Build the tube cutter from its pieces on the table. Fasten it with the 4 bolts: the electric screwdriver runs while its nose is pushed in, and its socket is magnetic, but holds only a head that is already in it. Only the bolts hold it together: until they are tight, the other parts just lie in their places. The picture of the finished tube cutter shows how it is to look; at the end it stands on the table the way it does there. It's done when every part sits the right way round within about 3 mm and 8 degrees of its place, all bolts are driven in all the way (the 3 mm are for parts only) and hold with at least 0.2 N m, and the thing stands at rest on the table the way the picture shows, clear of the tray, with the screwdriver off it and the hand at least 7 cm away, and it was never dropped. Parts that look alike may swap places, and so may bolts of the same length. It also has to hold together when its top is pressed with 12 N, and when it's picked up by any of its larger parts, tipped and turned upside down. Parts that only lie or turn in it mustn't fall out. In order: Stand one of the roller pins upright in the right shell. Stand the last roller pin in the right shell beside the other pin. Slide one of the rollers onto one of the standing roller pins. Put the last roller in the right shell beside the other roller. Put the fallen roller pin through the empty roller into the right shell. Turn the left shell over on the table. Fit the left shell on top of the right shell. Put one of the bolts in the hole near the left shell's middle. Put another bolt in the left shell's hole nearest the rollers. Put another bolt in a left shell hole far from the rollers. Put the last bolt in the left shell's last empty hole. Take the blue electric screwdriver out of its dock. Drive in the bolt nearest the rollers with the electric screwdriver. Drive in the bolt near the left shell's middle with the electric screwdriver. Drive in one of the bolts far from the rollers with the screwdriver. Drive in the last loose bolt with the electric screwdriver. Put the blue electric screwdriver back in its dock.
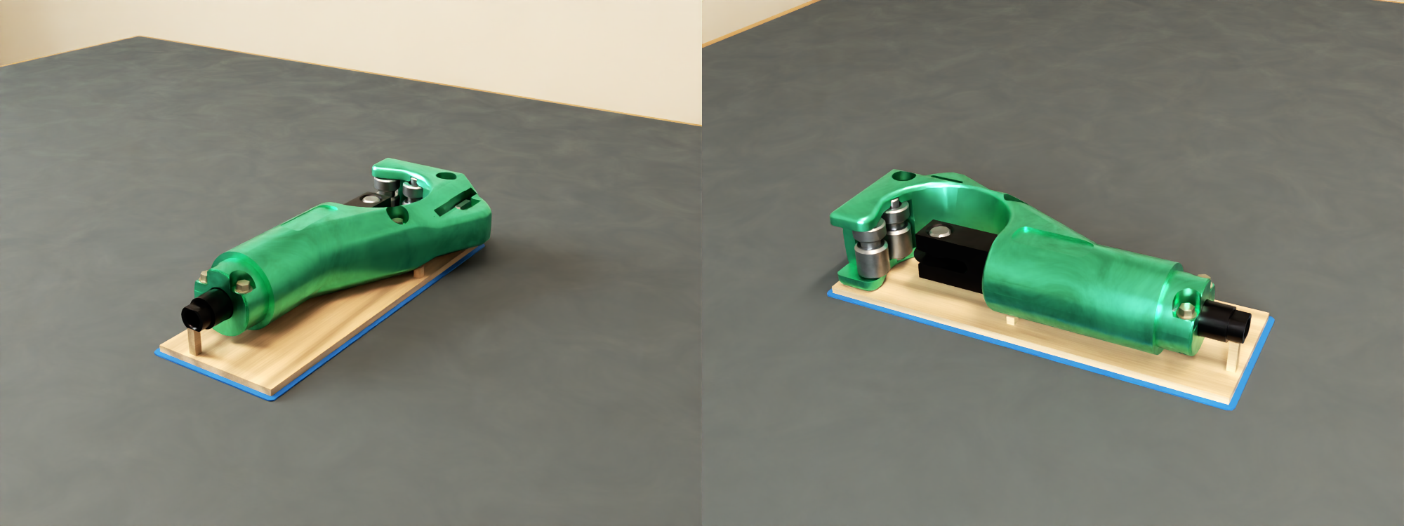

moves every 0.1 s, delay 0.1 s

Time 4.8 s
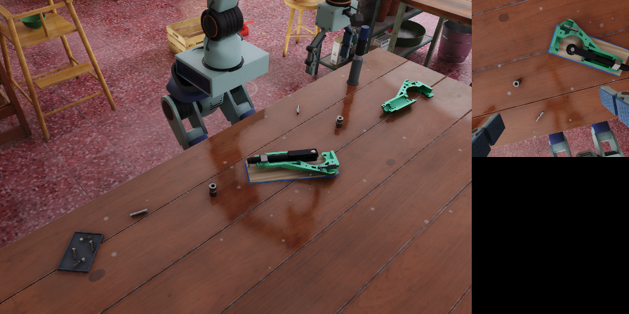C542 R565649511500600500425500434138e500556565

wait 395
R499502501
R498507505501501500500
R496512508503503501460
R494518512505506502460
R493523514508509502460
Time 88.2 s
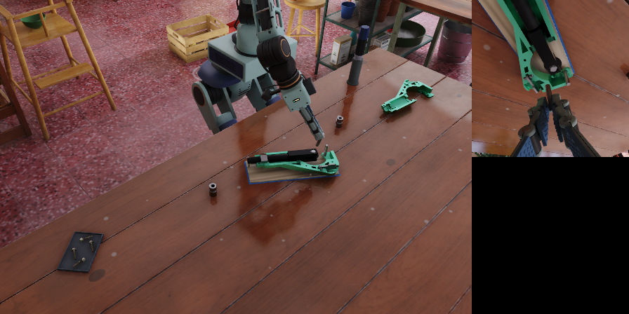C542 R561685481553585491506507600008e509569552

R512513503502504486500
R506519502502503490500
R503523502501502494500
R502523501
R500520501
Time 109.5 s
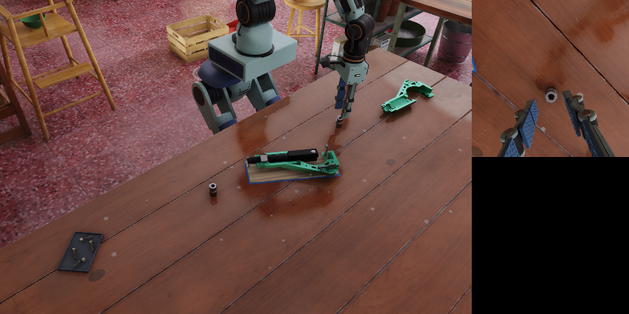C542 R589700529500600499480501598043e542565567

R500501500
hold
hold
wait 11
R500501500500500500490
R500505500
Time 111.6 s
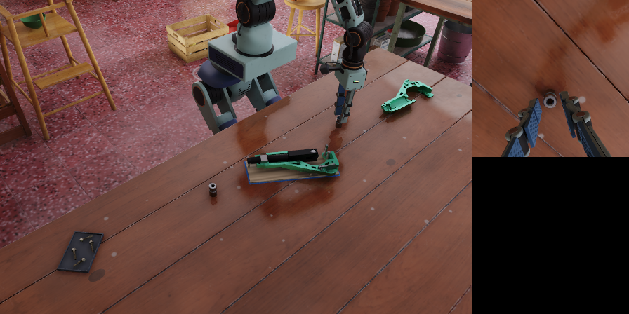C542 R589706530500600499480501598033e545567563

R500508501
R500504501
R500502500
hold
hold
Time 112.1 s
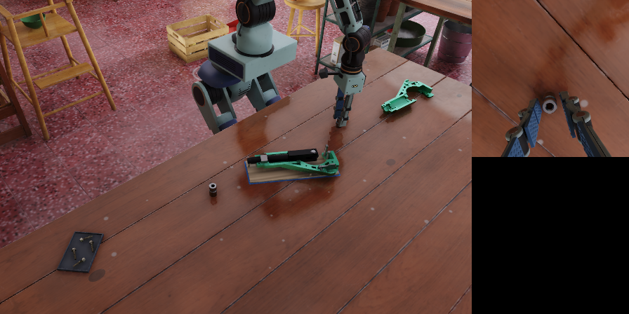C542 R589709530500600499480501598033e547568562

R500499500500500500467
hold
hold
hold
hold
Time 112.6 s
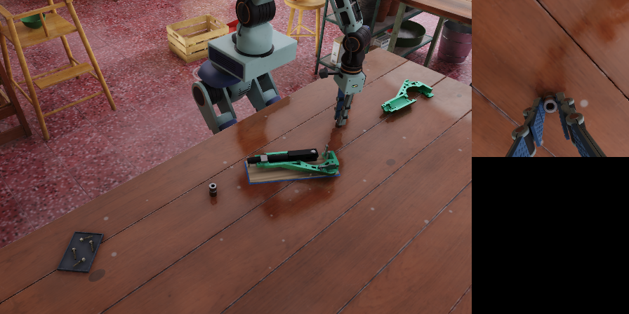C542 R589709530500600499480501598020e546568562

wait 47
R501495499
R501488499
R499480496
R497474491500501500500
R493471481
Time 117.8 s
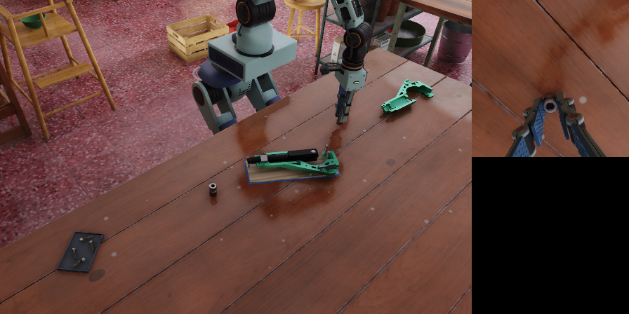C542 R589703528500600499480501598020e543565566

R489470472501501501500
R487473465501502501500
R486476461
R485481460499501500500
R484484457499501500500
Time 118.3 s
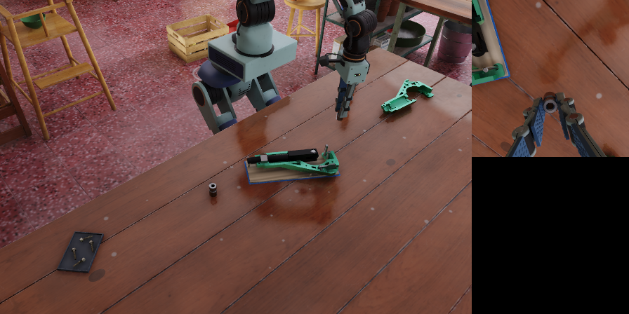C542 R583688511499600500483500599020e537565564

R484489457500501500500e494508481
R485494458500501500500
R485499461
R486502466499501500500
R489507473499502500500
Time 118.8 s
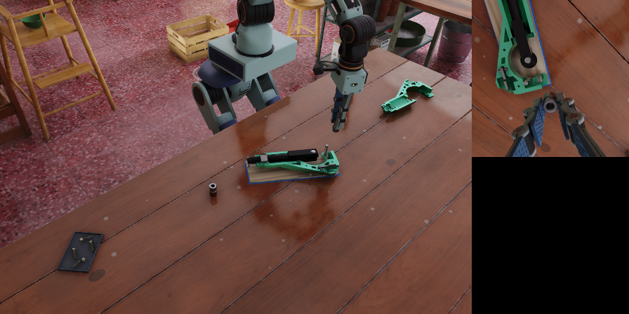C542 R575684491500600500485500599020e535569555

R492511478
R495515487
R498516494
R499513498
R500508500
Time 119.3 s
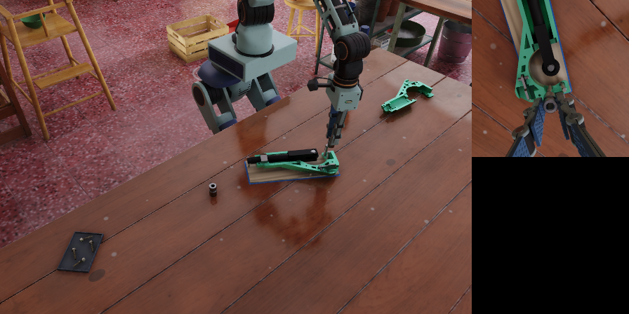C542 R571690481500600500486500599020e536574547

hold
R500501501
hold
hold
hold
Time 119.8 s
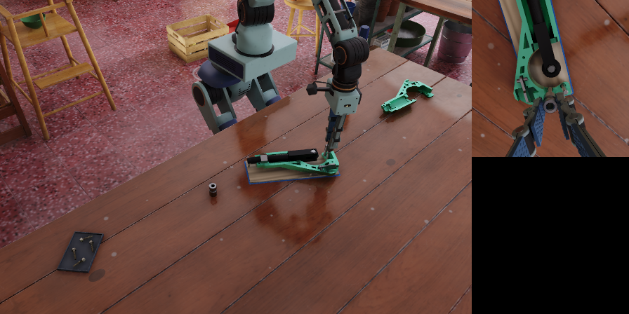C542 R571693481500600500486500599020e536575547

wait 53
R500501499501500500500
R500503498503500500500
R500504498
R499503499
R499502500
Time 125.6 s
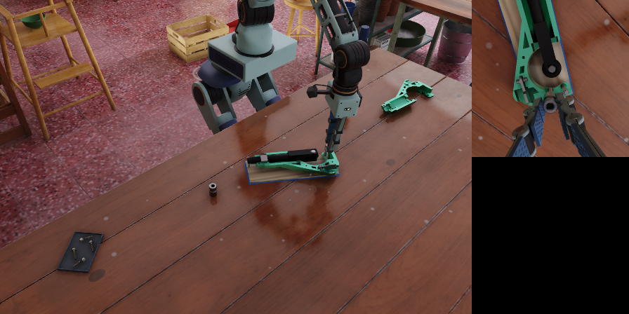C542 R571694481500600502486497599020e537576545

hold
R500502500
R500502501
R500502501
R500501500
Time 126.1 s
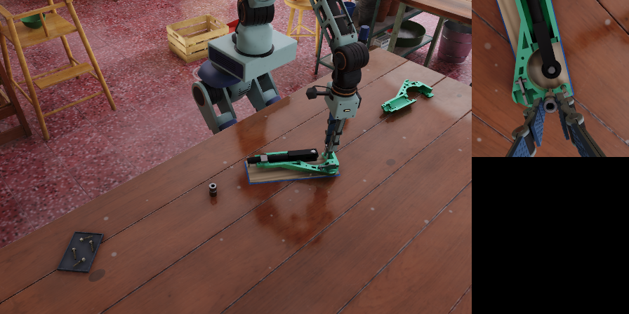C542 R571695481500600502486498599020e537577544

R500502500
R501502500
R501503500
R500505500
R500506500
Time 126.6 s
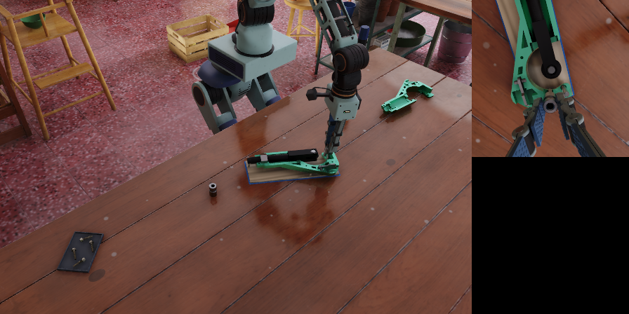C542 R571697481500600502486498599020e537577544

R500506501
R500505501
R500505501
R500505501
R500506501
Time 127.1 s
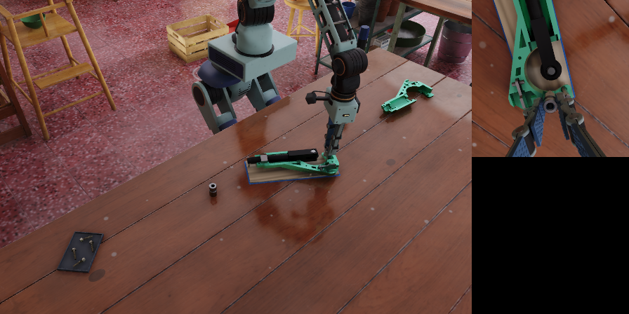C542 R571700481500600502486498599020e538578543

R500506500e497502496
R500505500
R500505500
R500505500
R500505500
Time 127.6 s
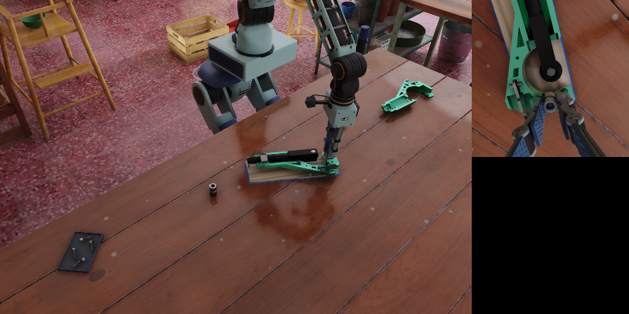C542 R571703481500600502486498599020e537579541

R500505500
R500505500
hold
R500501500
hold
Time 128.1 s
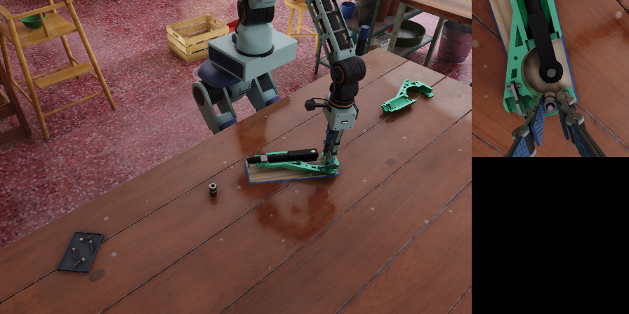C542 R571705481500600502486498599020e538580540

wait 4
R500500500500500500514
R500500500500500500506
hold
hold
hold
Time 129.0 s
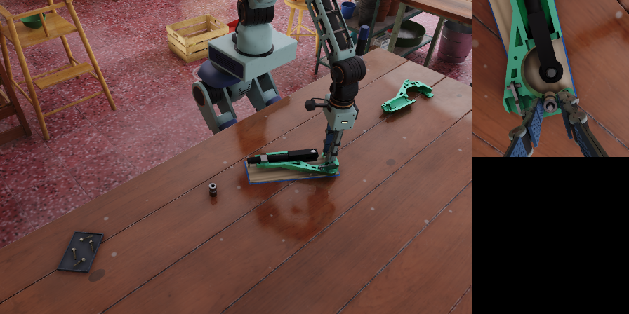C542 R571705481500600502486498599027e538581540

hold
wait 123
R500497500
R500491500
R500483500
R499474500
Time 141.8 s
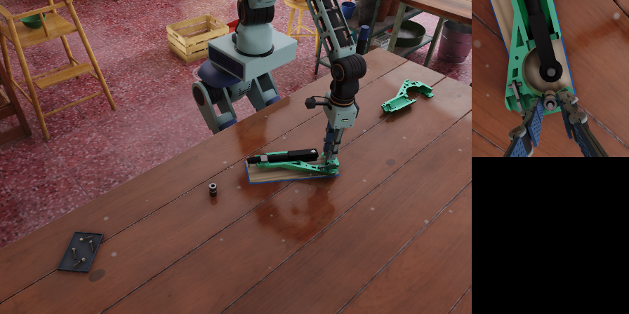C542 R571701481500600502486498599026e537579542

R493468498500498500516
R480467493500494500500
R466471487500492499500
R457480484500491499500
R453487483500491500500
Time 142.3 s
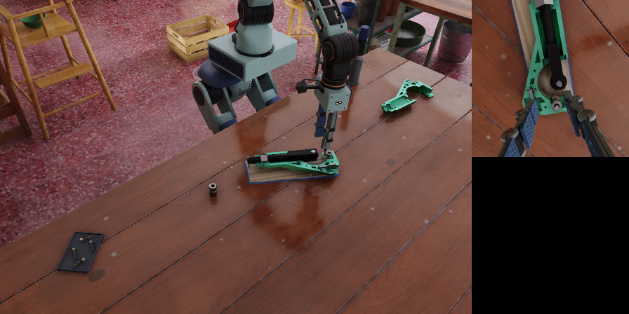C542 R560687477500600501478499597043e531574547

R452493482500491501500
R451496482500491501500e477504493
R451499481500492500500
R450500482499492500500
R450502483499492500500
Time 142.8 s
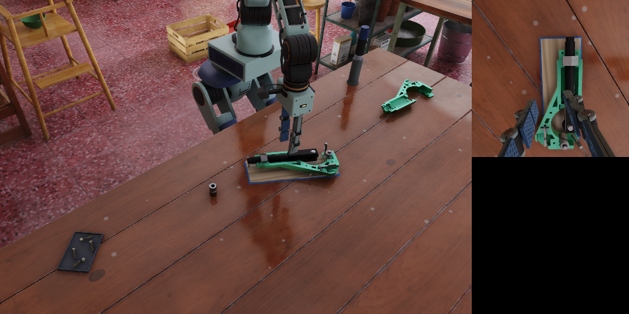C542 R532684467500600501460499592042e517575543

R450503483500492500500
R450504482500492500500
R450506483499492501500
R450508483499492501500
R453510483499492500500
